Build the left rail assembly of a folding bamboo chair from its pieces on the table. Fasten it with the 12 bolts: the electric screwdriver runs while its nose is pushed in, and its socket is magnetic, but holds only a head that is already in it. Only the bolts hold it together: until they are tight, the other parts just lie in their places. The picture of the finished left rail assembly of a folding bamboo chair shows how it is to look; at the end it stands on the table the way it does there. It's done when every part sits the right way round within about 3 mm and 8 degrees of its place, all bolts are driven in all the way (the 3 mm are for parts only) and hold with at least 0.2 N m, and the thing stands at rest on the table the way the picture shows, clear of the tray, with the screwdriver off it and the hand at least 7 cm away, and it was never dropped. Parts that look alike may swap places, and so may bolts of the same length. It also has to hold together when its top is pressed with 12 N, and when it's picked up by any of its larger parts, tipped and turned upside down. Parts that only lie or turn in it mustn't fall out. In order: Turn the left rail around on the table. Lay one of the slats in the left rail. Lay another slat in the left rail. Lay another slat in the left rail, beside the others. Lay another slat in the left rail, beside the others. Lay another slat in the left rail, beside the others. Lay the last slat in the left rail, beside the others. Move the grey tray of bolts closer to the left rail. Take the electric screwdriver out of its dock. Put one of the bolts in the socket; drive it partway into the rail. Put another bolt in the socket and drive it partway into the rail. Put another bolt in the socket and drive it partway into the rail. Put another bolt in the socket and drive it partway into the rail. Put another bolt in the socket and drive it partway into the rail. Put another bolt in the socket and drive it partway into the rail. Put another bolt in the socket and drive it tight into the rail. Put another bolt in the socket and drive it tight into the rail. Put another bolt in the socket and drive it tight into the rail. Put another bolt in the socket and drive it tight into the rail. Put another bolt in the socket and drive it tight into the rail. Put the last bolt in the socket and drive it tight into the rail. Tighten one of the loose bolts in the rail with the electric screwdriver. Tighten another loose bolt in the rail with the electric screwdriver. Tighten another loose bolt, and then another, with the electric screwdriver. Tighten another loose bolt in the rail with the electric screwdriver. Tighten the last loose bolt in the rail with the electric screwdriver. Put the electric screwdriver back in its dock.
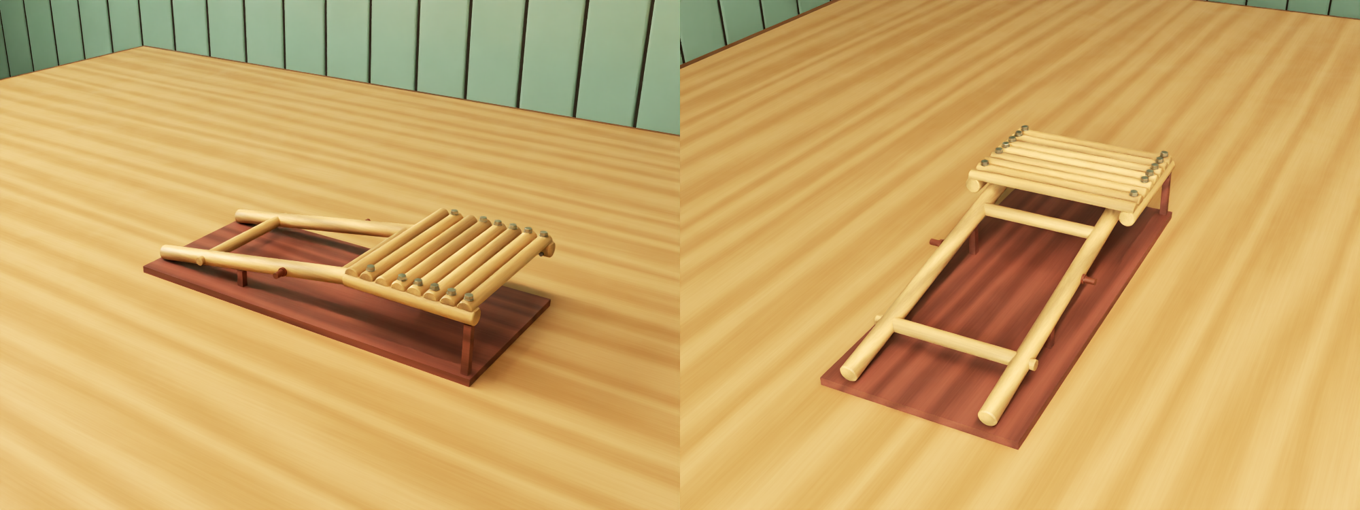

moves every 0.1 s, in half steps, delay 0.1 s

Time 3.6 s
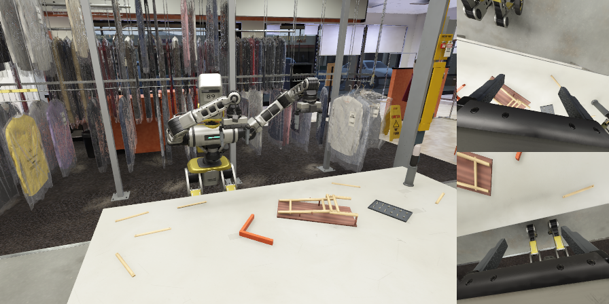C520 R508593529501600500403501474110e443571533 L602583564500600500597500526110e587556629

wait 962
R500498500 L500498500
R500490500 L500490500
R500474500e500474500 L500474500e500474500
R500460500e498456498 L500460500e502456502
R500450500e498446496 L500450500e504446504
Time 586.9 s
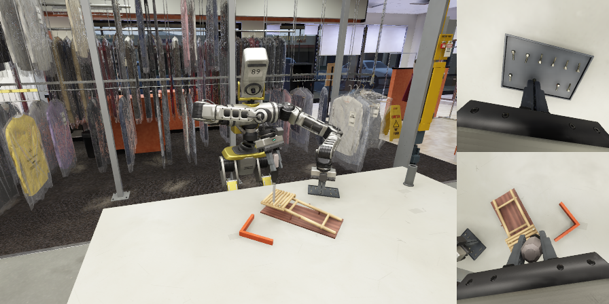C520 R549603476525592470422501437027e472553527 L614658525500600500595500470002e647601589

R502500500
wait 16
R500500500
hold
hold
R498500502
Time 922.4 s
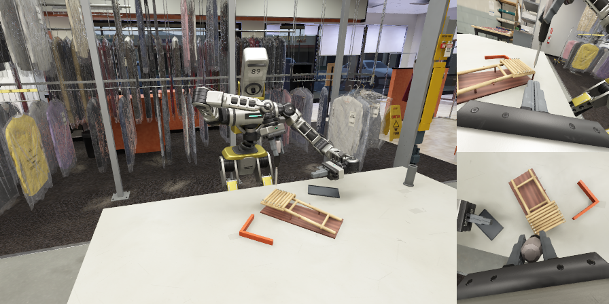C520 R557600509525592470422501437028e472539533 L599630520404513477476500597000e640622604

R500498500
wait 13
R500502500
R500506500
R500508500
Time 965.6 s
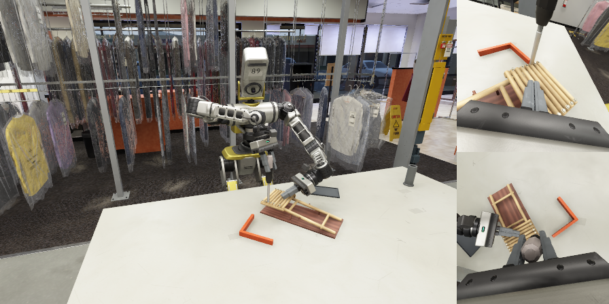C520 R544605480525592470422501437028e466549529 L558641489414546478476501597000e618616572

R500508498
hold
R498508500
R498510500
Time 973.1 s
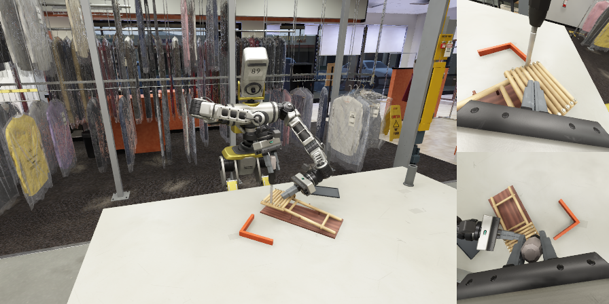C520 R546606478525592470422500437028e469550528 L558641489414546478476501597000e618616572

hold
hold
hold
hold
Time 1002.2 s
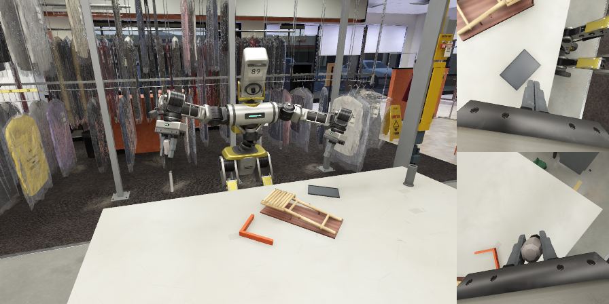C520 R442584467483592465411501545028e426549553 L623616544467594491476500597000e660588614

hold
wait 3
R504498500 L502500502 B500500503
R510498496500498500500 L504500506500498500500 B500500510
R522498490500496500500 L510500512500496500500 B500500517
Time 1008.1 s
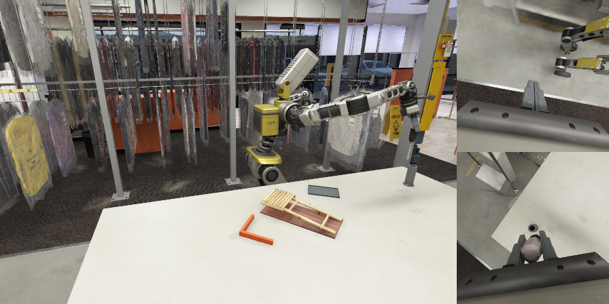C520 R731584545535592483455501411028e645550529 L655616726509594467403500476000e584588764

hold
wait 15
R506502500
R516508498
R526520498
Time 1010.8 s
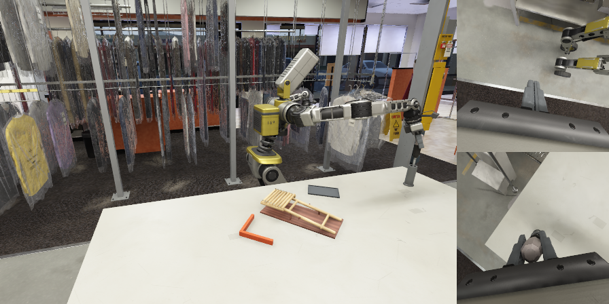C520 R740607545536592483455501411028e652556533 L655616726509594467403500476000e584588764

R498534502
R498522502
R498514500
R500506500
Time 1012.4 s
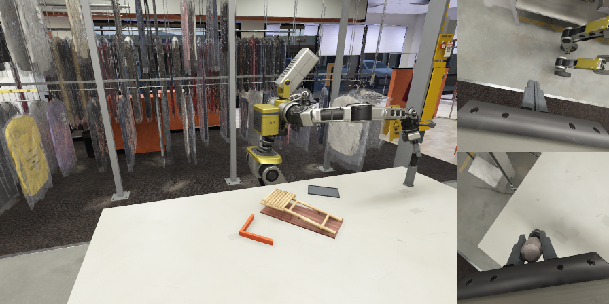C520 R740617545535592483455501411028e652560532 L655616726509594467403500476000e584588764

R500508500
R500510500
R498508500
R498506500
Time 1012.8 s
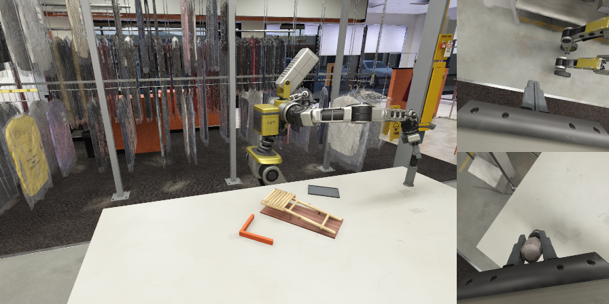C520 R740619545536592483455501411028e652560532 L655616726509594467403500476000e584588764

R498508500
hold
R500500500500500500500
hold
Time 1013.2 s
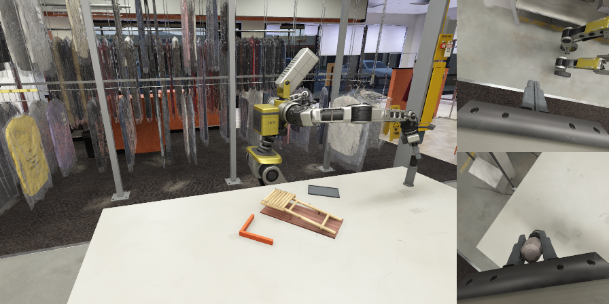C520 R740619546536592483455501411028e652561532 L655616726509594467403500476000e584588764

R498500498500500502500
hold
hold
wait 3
R498500498500500502528
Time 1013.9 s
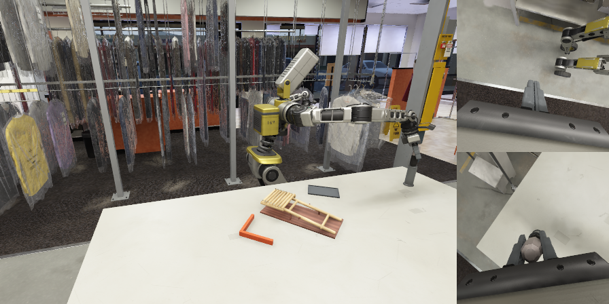C520 R740619546536592483455502411028e652561532 L655616726509594467403500476000e584588764

hold
hold
hold
R500498502
R498492502
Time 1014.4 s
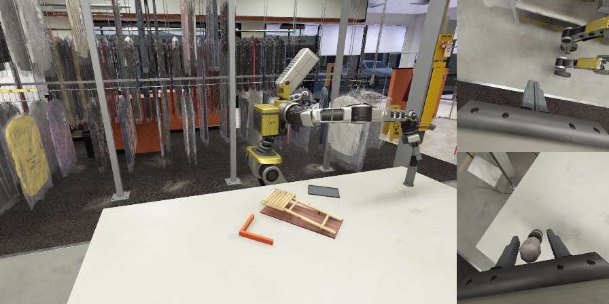C520 R740619545535592483455501411056e652561532 L655616726509594467403500476000e584588764

R494482504
R486466508
R480450510
R476434512
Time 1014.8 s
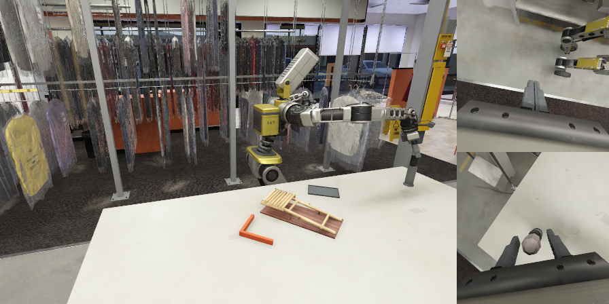C520 R738615546535592483455501411056e651559531 L655616726509594467403500476000e584588764

R474428514
R474434514
R478446512e488480496
R484462508
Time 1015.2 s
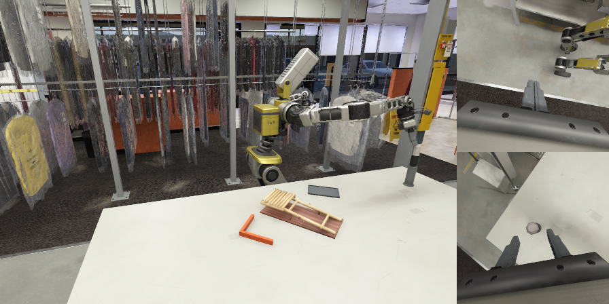C520 R732600549536592483455501411056e647556529 L655616726509594467403500476000e584588764

R490476506
R496488502
hold
hold
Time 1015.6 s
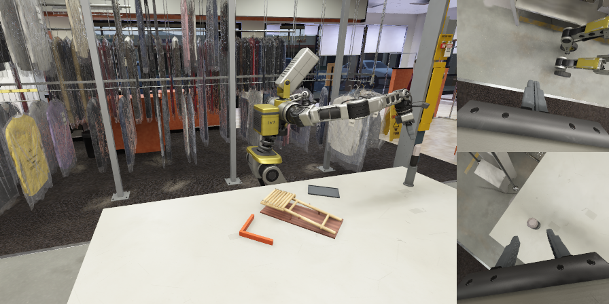C520 R730594550535592483455501411056e646554528 L655616726509594467403500476000e584588764

hold
hold
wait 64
L500500500500500500540
L500500500500500500540
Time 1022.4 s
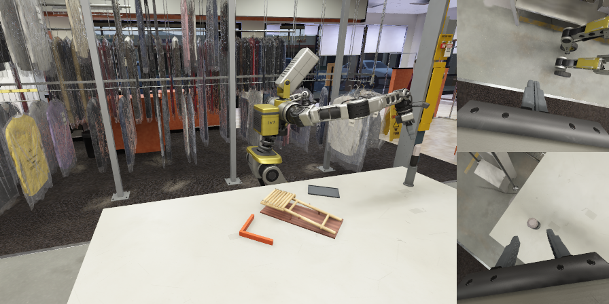C520 R730594550535592483455501411056e646554528 L655616726509594467403500476005e584588764

L500500500500500500540
hold
hold
hold
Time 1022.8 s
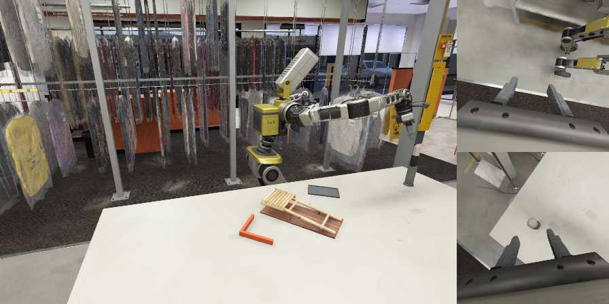C520 R730594550535592483455501411056e646554528 L655616726509594467403500476060e584588764

hold
hold
hold
hold
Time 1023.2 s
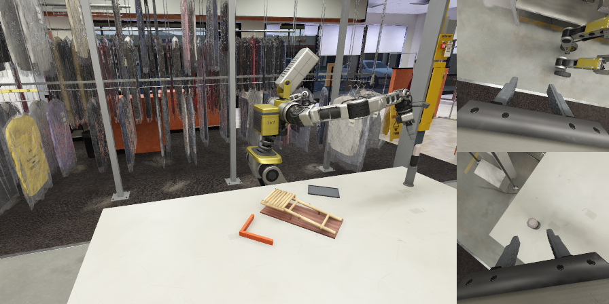C520 R730594550535592483455501411056e646554528 L655616726509594467403500476060e584588764

hold
hold
hold
hold
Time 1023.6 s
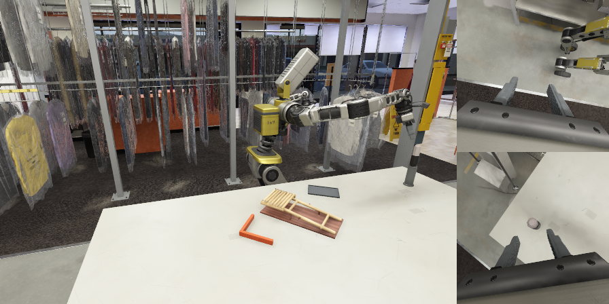C520 R730594550535592483455501411056e646554528 L655616726509594467403500476060e584588764

done
